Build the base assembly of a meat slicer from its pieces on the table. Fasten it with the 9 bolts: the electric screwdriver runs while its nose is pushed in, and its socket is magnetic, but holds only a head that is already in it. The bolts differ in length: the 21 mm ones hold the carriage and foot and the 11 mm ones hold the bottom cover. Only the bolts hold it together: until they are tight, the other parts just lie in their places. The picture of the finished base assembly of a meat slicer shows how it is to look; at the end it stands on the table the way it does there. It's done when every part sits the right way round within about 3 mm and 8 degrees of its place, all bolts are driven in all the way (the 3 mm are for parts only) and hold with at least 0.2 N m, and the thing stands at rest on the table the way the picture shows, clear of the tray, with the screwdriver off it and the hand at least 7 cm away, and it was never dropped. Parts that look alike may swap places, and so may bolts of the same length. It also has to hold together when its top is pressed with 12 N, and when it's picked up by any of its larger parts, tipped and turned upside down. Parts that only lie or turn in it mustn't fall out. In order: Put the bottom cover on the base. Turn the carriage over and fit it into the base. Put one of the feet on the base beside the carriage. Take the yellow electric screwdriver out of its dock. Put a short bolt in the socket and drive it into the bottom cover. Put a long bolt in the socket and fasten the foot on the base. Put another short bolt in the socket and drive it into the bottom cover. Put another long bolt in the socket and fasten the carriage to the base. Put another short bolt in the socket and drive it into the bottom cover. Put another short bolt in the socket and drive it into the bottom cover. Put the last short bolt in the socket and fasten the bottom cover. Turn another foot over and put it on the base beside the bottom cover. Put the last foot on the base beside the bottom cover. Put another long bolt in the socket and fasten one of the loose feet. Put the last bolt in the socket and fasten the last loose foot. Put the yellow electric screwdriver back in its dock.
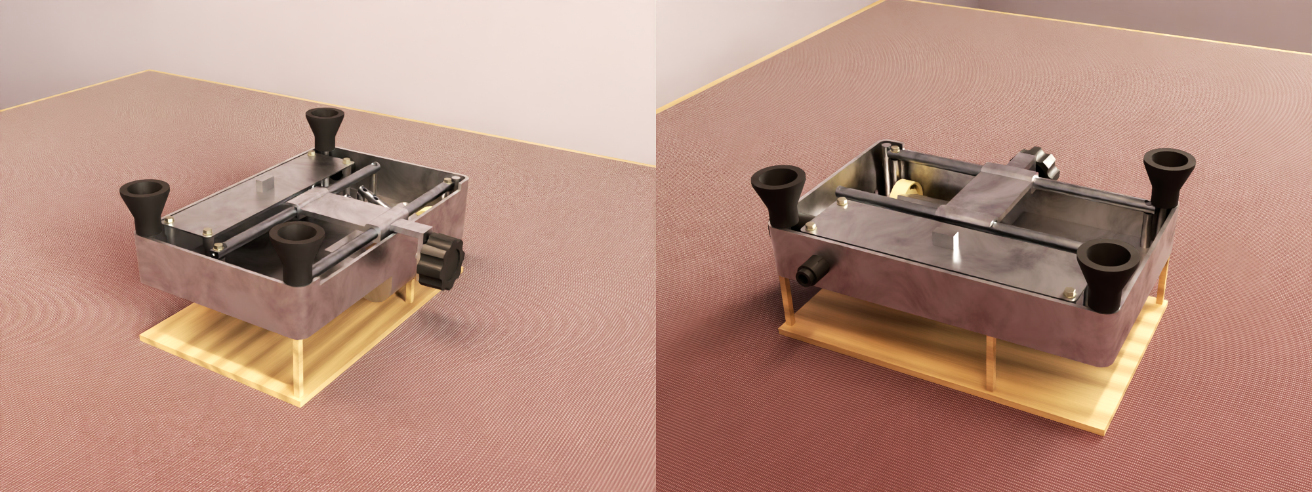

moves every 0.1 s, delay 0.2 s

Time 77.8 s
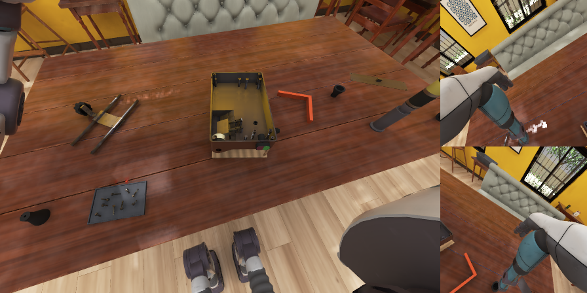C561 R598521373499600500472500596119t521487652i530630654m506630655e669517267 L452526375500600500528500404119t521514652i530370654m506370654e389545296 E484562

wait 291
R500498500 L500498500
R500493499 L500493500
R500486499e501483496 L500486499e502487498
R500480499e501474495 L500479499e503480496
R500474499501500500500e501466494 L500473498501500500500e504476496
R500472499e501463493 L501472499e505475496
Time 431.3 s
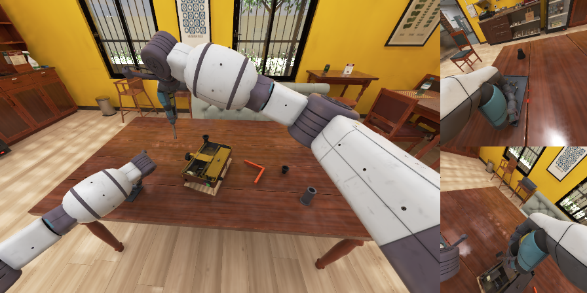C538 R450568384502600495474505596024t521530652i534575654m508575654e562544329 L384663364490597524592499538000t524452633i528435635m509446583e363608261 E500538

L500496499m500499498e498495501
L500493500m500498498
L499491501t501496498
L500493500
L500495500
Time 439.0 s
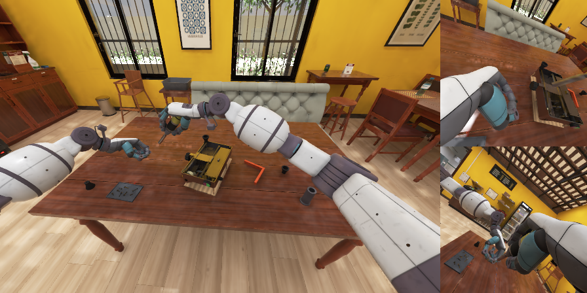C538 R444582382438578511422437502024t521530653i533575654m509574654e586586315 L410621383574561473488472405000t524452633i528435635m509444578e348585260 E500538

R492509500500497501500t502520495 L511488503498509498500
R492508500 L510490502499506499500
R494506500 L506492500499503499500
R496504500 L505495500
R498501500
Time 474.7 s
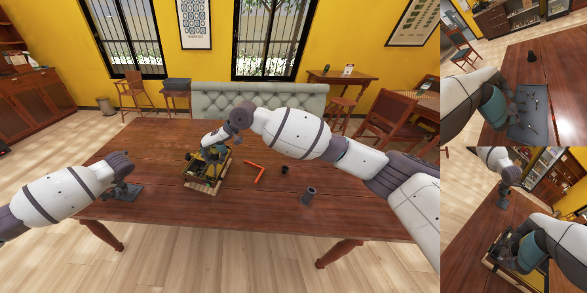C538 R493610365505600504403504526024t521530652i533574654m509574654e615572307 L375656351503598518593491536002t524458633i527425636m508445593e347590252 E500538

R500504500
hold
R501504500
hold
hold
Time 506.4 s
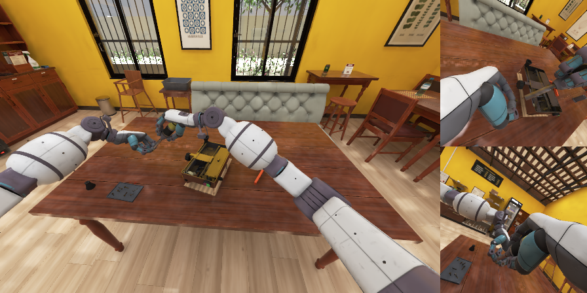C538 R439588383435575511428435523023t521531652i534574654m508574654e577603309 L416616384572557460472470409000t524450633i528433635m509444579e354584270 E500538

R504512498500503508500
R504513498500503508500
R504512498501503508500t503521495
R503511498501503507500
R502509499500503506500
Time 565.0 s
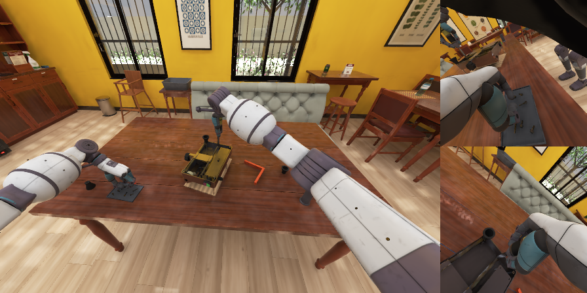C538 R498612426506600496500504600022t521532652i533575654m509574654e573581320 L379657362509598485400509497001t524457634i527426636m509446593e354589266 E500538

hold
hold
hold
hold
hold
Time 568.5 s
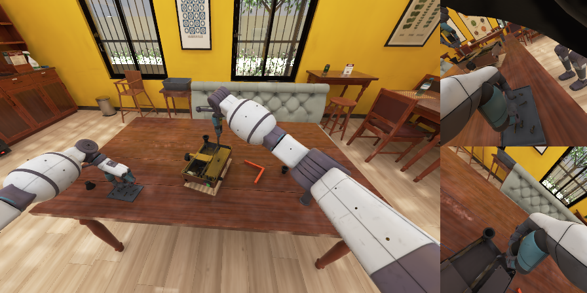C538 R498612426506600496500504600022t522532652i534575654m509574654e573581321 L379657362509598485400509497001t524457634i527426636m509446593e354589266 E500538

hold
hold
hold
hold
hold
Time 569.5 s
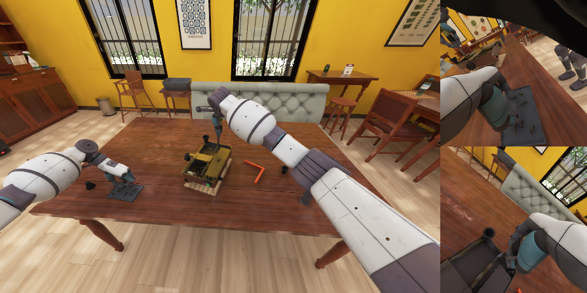C538 R498612426506600496500504600022t522532652i534575654m509574654e573581321 L379657362509598485400509497001t524457634i527426636m509446593e354589266 E500538

hold
hold
hold
hold
hold
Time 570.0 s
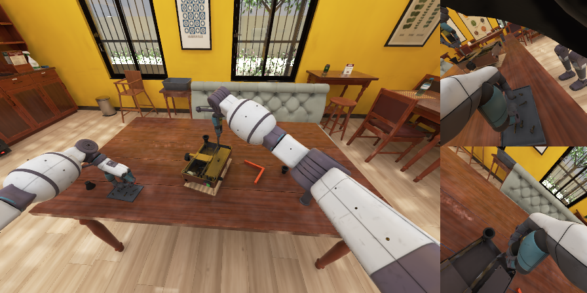C538 R498612426506600496500504600022t522532652i534575654m509574654e573581321 L379657362509598485400509497001t524457634i527426636m509446593e354589266 E500538

hold
hold
hold
hold
hold
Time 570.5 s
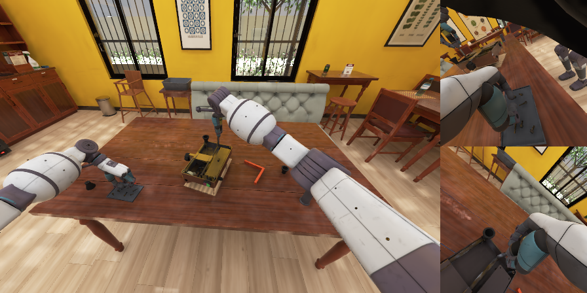C538 R498612426506600496500504600022t522532652i534575654m509574654e573581321 L379657362509598485400509497001t524457634i527426636m509446593e354589266 E500538

hold
hold
hold
hold
hold
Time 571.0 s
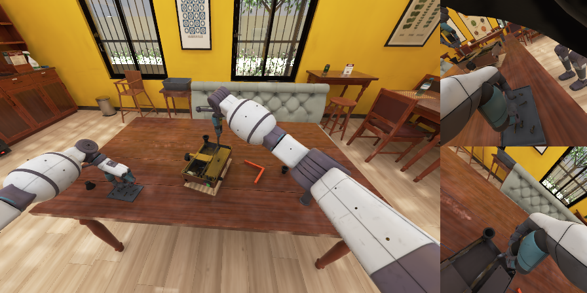C538 R498612426506600496500504600022t522532652i534575654m509574654e573581321 L379657362509598485400509497001t524457634i527426636m509446593e354589266 E500538

R500502500
R499501500499500499500
R499500500498500499500
R499500501
R498500501499500499500
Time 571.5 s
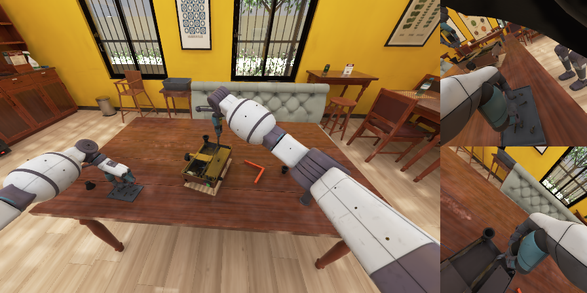C538 R498612426507600495500505600022t522532652i534575654m509574654e572581321 L379657362509598485400509497001t524457634i527426636m509446593e354589266 E500538

R498499500499500499500
R498498500499500499500
R498497501499500499500
R498496501
R499494500
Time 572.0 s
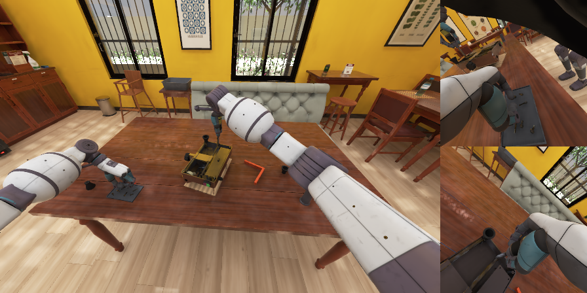C538 R497612426508599494500506600022t522532652i534575654m509574654e571580321 L379657362509598485400509497001t524457634i527426636m509446593e354589266 E500538

R500493500
R500493500
R500494500
R500494499
R500494499
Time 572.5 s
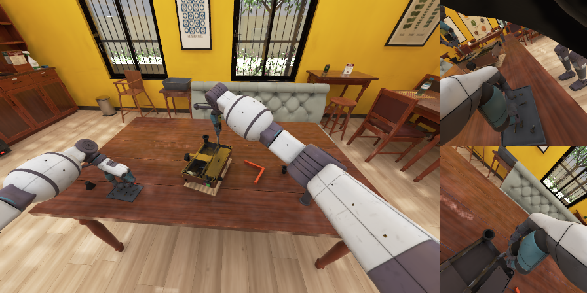C538 R497609427509599494500507600022t522532652i534575654m509574654e570578322 L379657362509598485400509497001t524457634i527426636m509446593e354589266 E500538

R500494500
R500495500
Ri497486495
hold
hold
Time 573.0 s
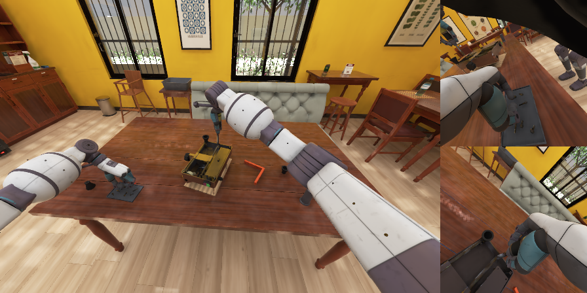C538 R497607427509599493500507600022t522532652i534575654m509574654e570577322 L379657362509598485400509497001t524457634i527426636m509446593e354589266 E500538

hold
hold
Rt502519495
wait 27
Rt501519495
hold
hold
hold
Rt502519495
hold
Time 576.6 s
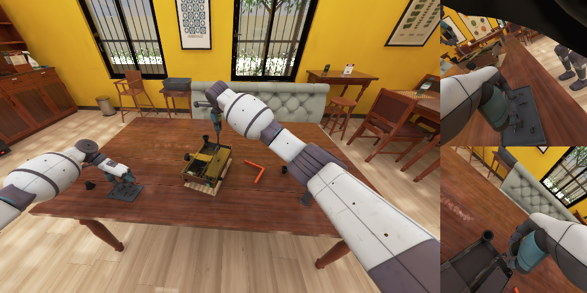C538 R497607427509599493500507600022t521531652i534575654m509574654e570577322 L379657362509598485400509497001t524457634i527426636m509446593e354589266 E500538

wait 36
R501498499
hold
R501499498
R502499498
hold
R502498499
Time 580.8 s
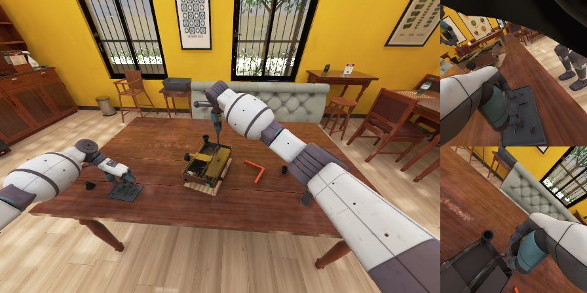C538 R497607426509599494500506600022t521532652i534575654m509574654e570578322 L379657362509598485400509497001t524457634i527426636m509446593e354589266 E500538

hold
R501498498
hold
R501499499
hold
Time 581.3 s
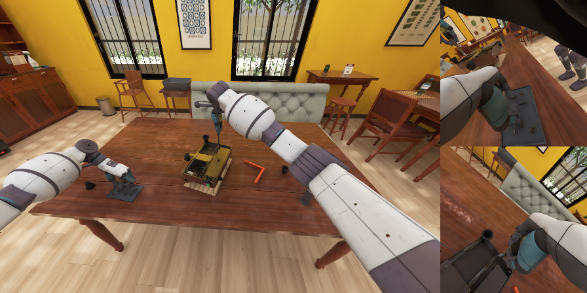C538 R498607426508599494500506600022t522532652i534575654m509574654e571578322 L379657362509598485400509497001t524457634i527426636m509446593e354589266 E500538

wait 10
Rt501519495
hold
hold
hold
hold
hold
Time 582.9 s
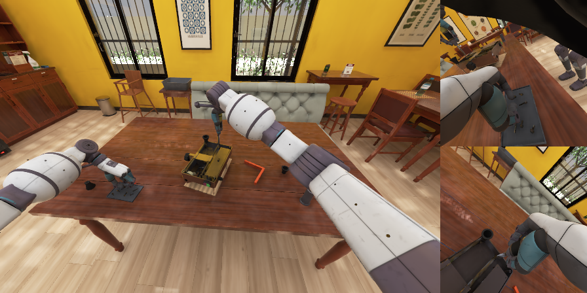C538 R498607426508599494500506600022t521532652i534575654m509574654e571578322 L379657362509598485400509497001t524457634i527426636m509446593e354589266 E500538

hold
hold
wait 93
R499498500
hold
R499499501
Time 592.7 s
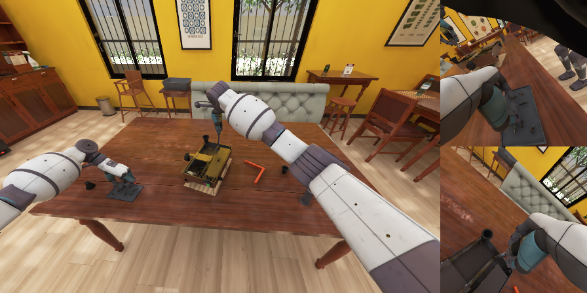C538 R498607426509599494500506600022t521532652i534575654m509574654e571578322 L379657362509598485400509497001t524457634i527426636m509446593e354589266 E500538

R499499501
hold
R498498500
R498498501
hold
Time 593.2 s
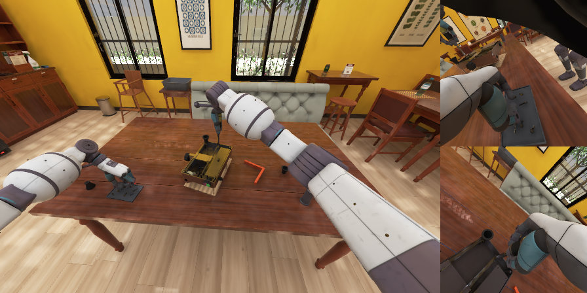C538 R497607426509599493500507600022t521531652i533575654m509574654e570578322 L379657362509598485400509497001t524457634i527426636m509446593e354589266 E500538

hold
hold
hold
R500497500
R500496500
R499495499
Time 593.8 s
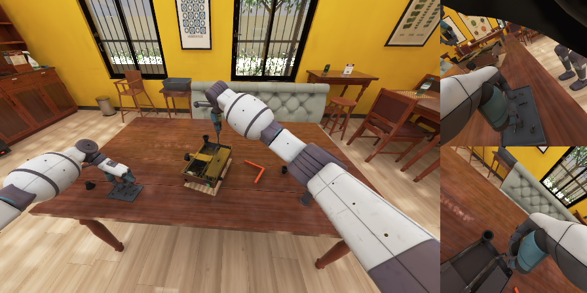C538 R497607426509599494500507600022t521531652i533575654m509574654e570578322 L379657362509598485400509497001t524457634i527426636m509446593e354589266 E500538

R499495499
R500495500
R501495500
R500493500
R500491500
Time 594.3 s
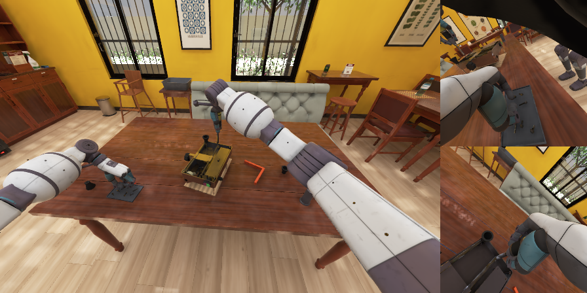C538 R497606426509599493500507600022t521531652i533575654m509574654e570577322 L379657362509598485400509497001t524457634i527426636m509446593e354589266 E500538

R499491500
R500493499
R500495499
hold
hold
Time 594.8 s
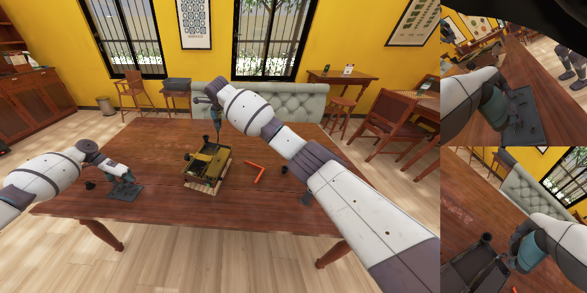C538 R497603426509599493500507600022t521531652i533575654m509574654e569576323 L379657362509598485400509497001t524457634i527426636m509446593e354589266 E500538

hold
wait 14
Rt502519495
hold
hold
hold
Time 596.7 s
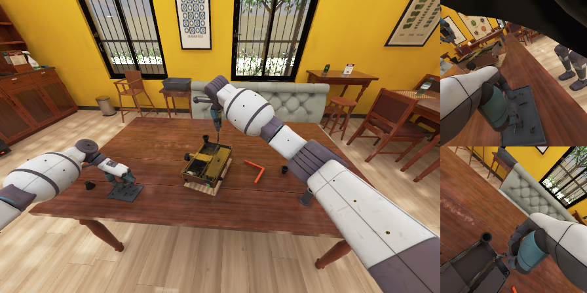C538 R497602426509599493500507600022t521531652i533575654m509574654e569575323 L379657362509598485400509497001t524457634i527426636m509446593e354589266 E500538

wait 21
Ri497485494
hold
hold
hold
hold
hold
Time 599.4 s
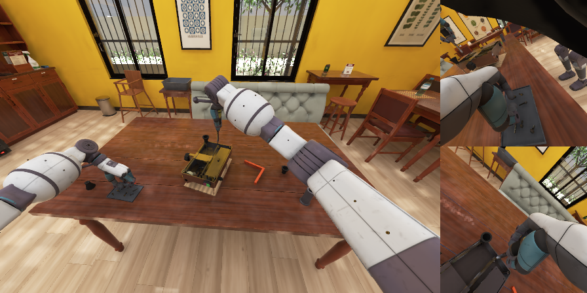C538 R497602426509599493500507600022t521531652i533575654m509574654e569575323 L379657362509598485400509497001t524457634i527426636m509446593e354589266 E500538

hold
hold
hold
hold
hold
Ri498486495
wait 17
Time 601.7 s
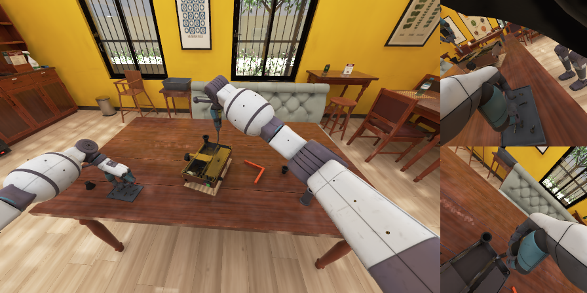C538 R497602426509599493500507600022t521531652i533575654m509574654e569575323 L379657362509598485400509497001t524457634i527426636m509446593e354589266 E500538

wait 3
R500496500
R500493500
R500487500e501491503
R500481500
R497476501500499500500
R491474504500497500500
R482477509500493499500
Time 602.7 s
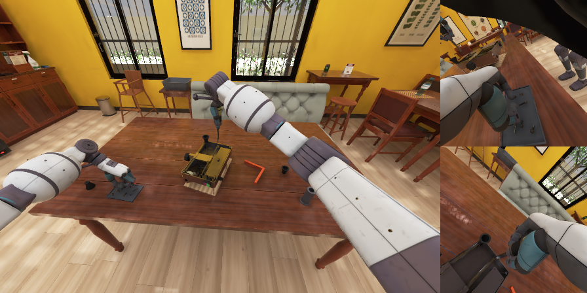C538 R497597426509599493500507600022t521531652i533575654m509574654e569571324 L379657362509598485400509497001t524457634i527426636m509446593e354589266 E500538

R473482513500489499500
R467491515501488500500
R466500516501487500500
R471508513501489500500
R479511509501492500500
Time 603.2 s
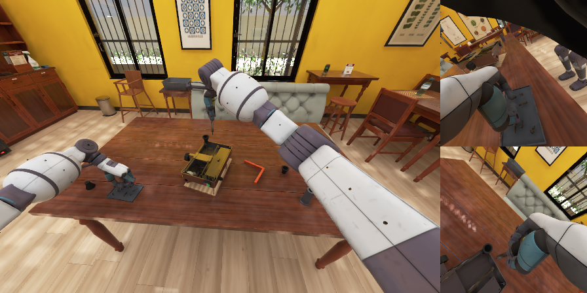C538 R487588432510599495486507599022t521531652i533575654m509574654e559564327 L379657362509598485400509497001t524457634i527426636m509446593e354589266 E500538

R489511505501496501500
R497507502
R501503500
hold
R500499499
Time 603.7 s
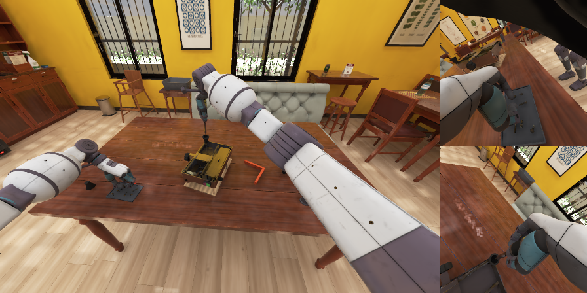C538 R477593436511599496474506596022t521531652i533575654m509574654e550563327 L379657362509598485400509497001t524457634i527426636m509446593e354589266 E500538

hold
hold
hold
hold
hold
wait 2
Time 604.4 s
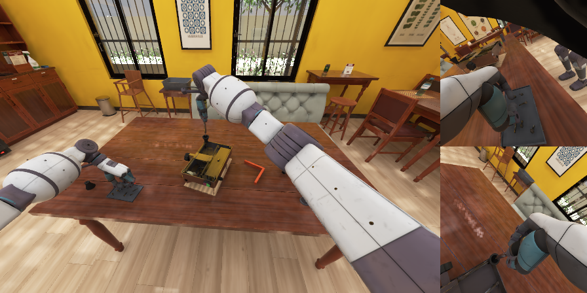C538 R478594436511599497474506596022t521531652i533575654m509574654e550564327 L379657362509598485400509497001t524457634i527426636m509446593e354589266 E500538

hold
hold
hold
hold
hold
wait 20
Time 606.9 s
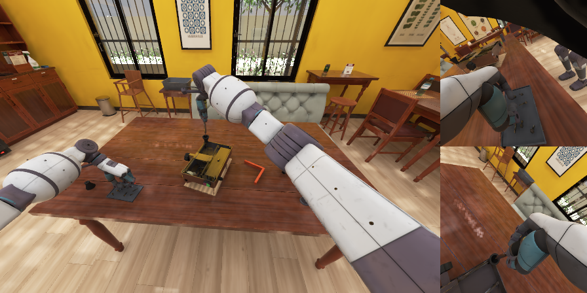C538 R478594436511599497474506596022t521531652i533575654m509574654e550564327 L379657362509598485400509497001t524457634i527426636m509446593e354589266 E500538

hold
hold
hold
hold
hold
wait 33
